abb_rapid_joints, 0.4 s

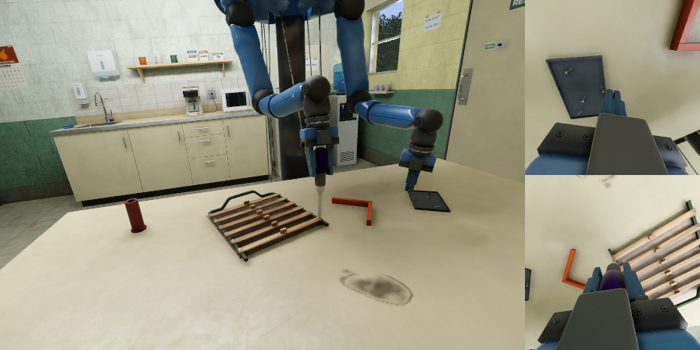R joints -27 21 82 -4 -93 16, 555 7 174, 19 2 -98, 18 -98 1, 39. L joints 20 7 80 3 -94 -53, 434 331 53, -9 -8 -99, -54 -83 12, 2. Torso joints 775. Base. Camera 1224 -130 412, -94 -4 -33, -2 100 -8
T_ROB_R: MoveAbsJ [-26.7,21.5,82.0,-3.8,-93.0,15.9], vmax, fine, tool0;
T_ROB_R: g_MoveTo 38.8;
T_ROB_L: MoveAbsJ [19.7,7.3,80.3,2.9,-94.4,-52.9], vmax, fine, tool0;
T_ROB_L: g_MoveTo 1.6;
Set_torso [774.6];
Set_base [0.0,0.0,0.0];

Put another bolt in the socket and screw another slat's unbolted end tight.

T_ROB_R: MoveAbsJ [-26.5,21.0,81.4,-3.8,-91.6,15.8], vmax, fine, tool0;
T_ROB_R: g_MoveTo 29.3;
T_ROB_L: MoveAbsJ [17.0,9.7,78.7,5.6,-99.2,-33.1], vmax, fine, tool0;
T_ROB_L: g_MoveTo 0.0;
